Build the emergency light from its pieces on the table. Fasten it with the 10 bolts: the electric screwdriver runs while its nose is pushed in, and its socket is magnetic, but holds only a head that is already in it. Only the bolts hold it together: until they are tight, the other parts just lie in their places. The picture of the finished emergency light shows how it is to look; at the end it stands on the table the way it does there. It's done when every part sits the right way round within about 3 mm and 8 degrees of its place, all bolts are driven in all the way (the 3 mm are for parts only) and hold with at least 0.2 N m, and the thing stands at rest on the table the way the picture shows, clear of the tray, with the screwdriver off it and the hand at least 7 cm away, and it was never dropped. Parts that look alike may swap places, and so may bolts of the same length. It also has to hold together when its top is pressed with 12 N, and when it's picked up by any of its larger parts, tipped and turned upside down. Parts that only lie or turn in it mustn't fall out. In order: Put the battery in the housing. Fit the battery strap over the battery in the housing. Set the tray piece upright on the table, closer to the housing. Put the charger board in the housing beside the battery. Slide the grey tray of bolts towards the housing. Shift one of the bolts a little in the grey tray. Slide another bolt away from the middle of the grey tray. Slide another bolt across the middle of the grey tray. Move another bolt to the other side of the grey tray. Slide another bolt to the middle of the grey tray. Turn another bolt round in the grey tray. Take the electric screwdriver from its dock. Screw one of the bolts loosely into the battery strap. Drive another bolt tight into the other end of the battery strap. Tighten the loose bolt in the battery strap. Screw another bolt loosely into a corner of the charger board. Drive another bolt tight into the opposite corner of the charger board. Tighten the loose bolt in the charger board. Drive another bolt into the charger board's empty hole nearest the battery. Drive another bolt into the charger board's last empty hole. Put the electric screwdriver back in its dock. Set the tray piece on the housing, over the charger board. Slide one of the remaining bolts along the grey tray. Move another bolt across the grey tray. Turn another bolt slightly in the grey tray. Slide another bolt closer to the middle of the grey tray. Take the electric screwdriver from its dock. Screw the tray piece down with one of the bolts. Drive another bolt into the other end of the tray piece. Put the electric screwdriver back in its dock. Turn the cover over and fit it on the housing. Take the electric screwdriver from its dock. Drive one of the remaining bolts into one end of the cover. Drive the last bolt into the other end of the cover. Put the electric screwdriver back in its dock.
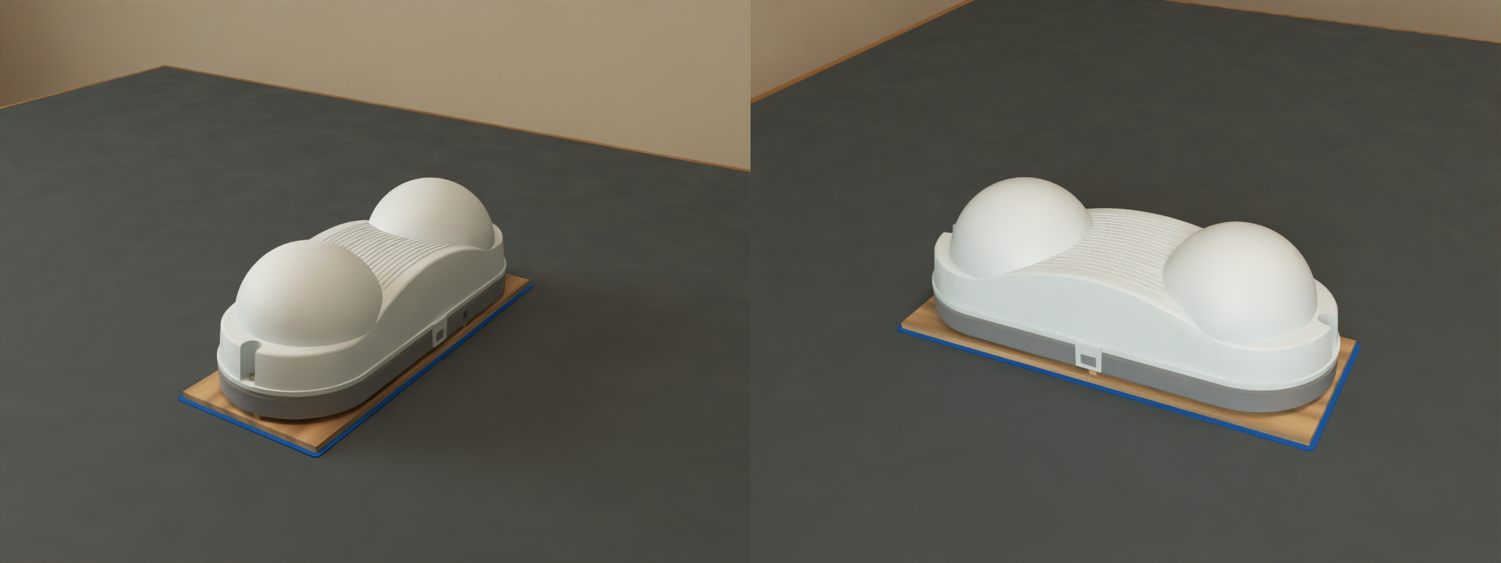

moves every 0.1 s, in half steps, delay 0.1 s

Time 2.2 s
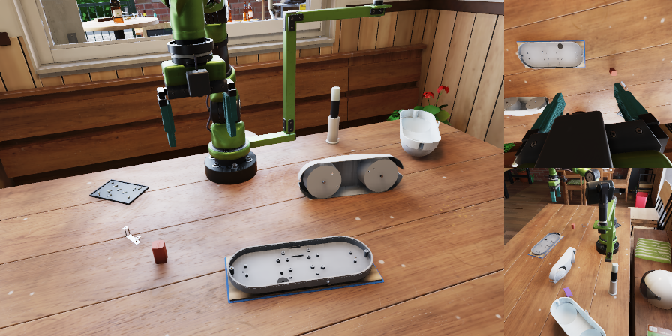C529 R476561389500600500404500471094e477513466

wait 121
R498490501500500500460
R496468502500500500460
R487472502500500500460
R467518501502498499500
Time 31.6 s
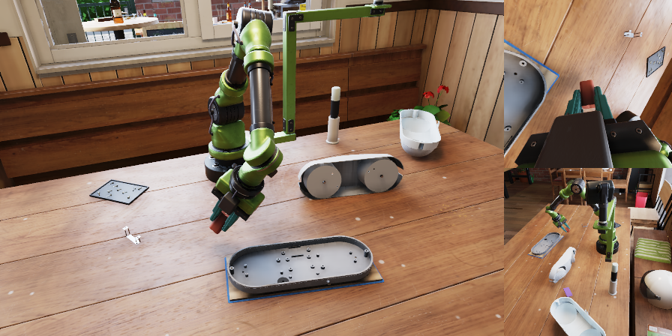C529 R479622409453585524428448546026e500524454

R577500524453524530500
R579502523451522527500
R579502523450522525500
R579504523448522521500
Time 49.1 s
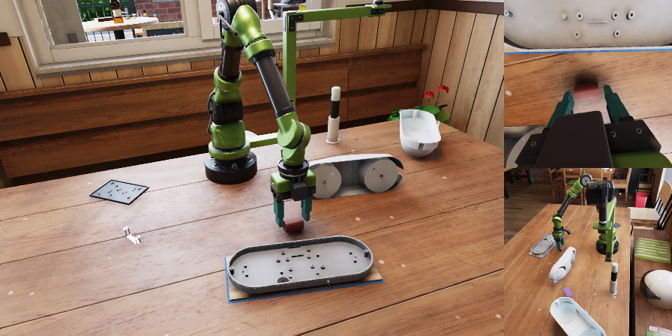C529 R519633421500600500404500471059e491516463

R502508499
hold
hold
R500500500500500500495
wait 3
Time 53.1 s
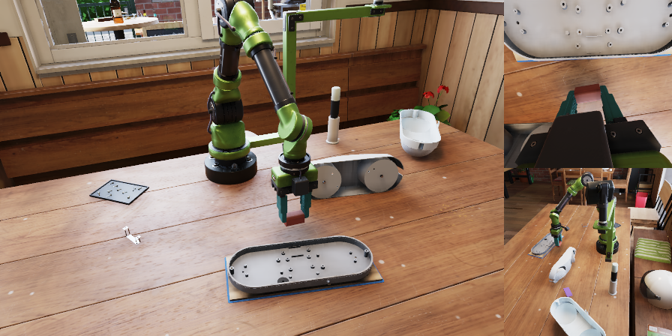C529 R519626415500600500403500474046e490515464

R496492428500514500500
R497502435500512500500
R498516452500508500500
R499528471498506501500
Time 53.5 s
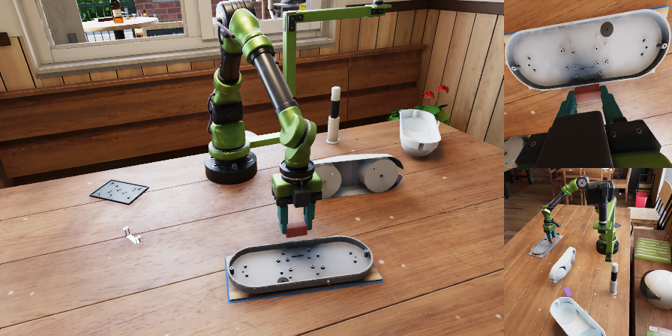C529 R519623400500600501401500484046e491520456

R500532487
R500528496
R500514500
R500504500
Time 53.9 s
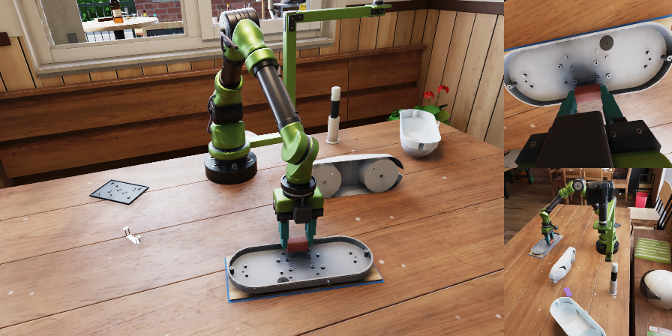C529 R519629396499600501401499487046e493524451

hold
R500500500
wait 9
R500502500
R500504500
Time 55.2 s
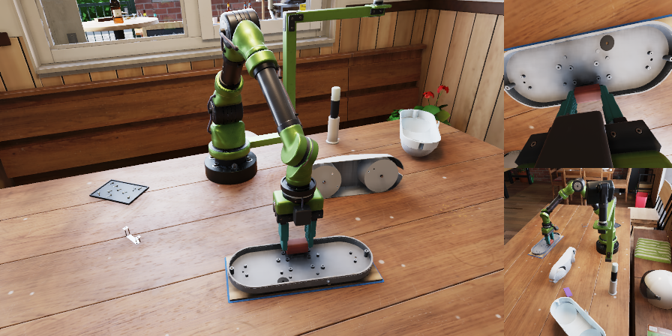C529 R519630396499600501401499487046e493524451

R498506501501500497500
R498506501
hold
hold
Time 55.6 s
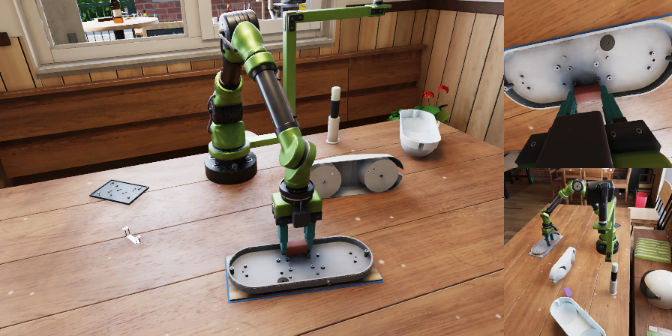C529 R519631396501600501401501487046e492525450

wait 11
R500500500500500500514
R500500500500500500506
hold
hold
hold
hold
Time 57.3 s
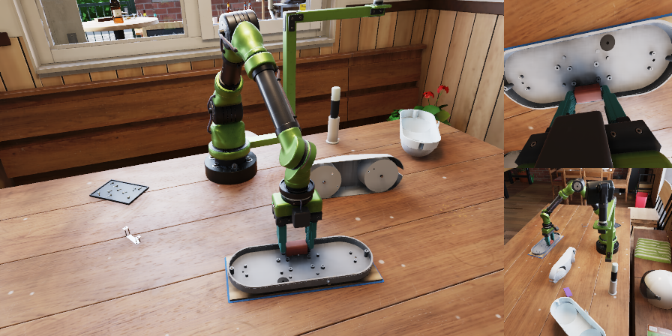C529 R519631396501600501401501487052e492525450

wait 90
R500500500500500500525
R498482501
R496458500
R473450504504504503500
R441456511509512504500
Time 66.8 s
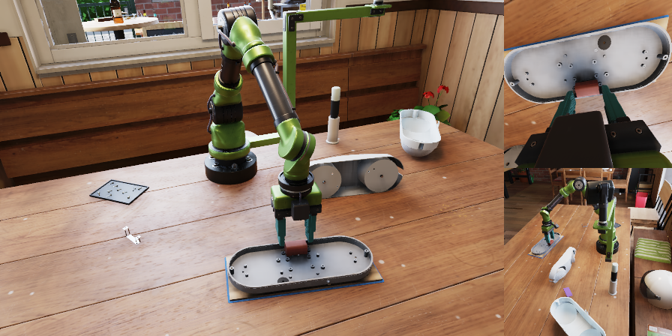C529 R517625396500600501401501487059e491523452

R417470517516518505500
R404484518521522505500
R398494519522524505500
R399502521521526503500
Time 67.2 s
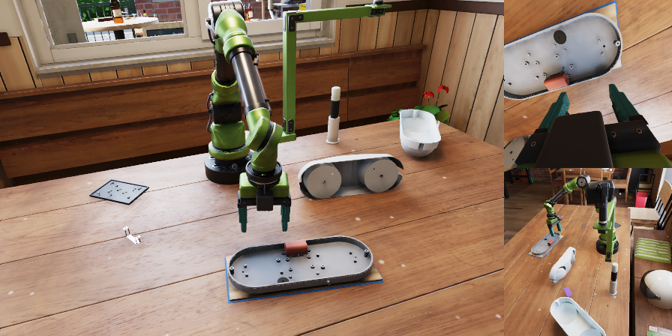C529 R499620400498599514400497502077e486520455

R399504521523526502500e460510482
R400504518522526500500
R402504518521526496500
R402504519521524496500
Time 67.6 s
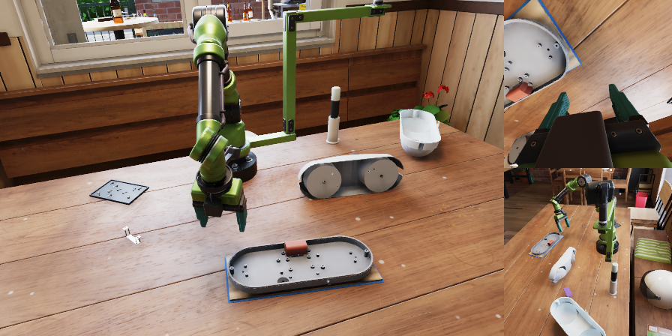C529 R476620404502595530402496521077e477521452

R404502518520524495500
R404502518519526493500
R402504519516528492500
R403504521515526490500
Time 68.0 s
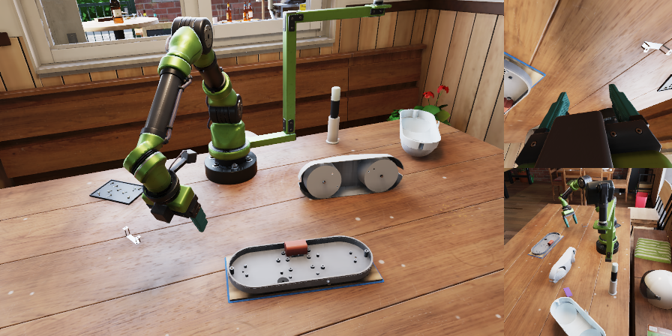C529 R455621408514589542408496539077e467526447

R404504518514526488500
R406506518513526489500
R411512518511524490500
R417518517509524491500
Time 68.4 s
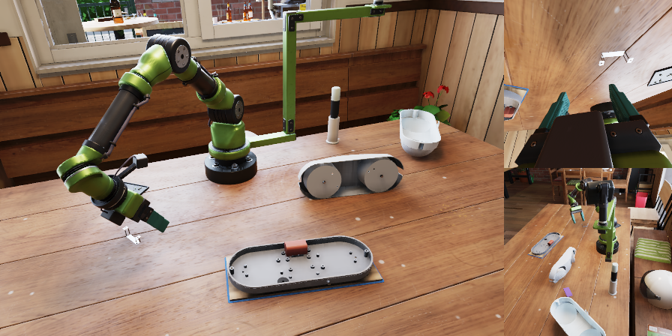C529 R434622412531583547418499557077e454534443

R429526515507518492500
R445532511504512494500
R466538508501506497500
R486540503500502500500
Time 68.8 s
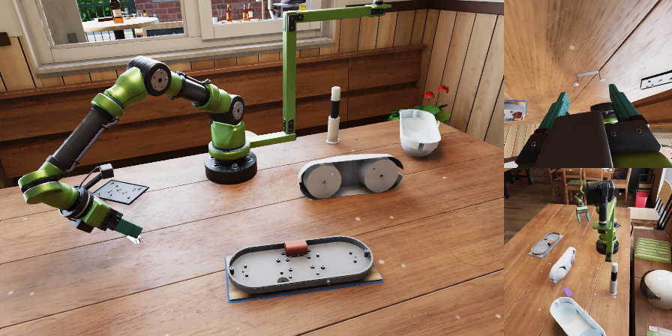C529 R419628415541579546425501567077e442545441

R497528499
R499510498
hold
R500500500
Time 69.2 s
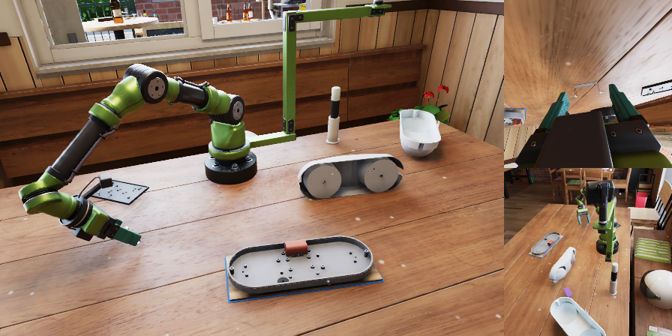C529 R418633415541579546426500567077e440549439

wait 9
R500502500
R500506500
R502512499
R503514496
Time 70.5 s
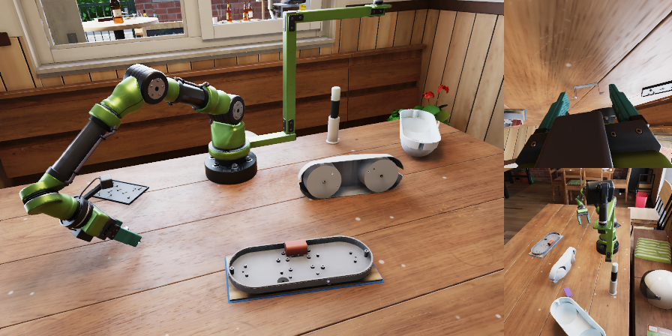C529 R419634415541579546426500567077e440549439

R503514496500498500500
hold
hold
R500500500500500500497
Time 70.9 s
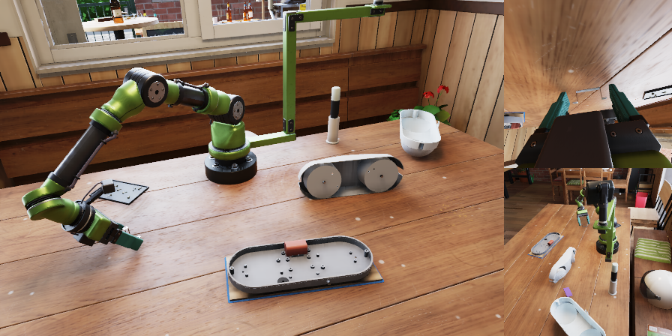C529 R419636415541579546425500566077e440550438

hold
hold
hold
R500500500500500500497
hold
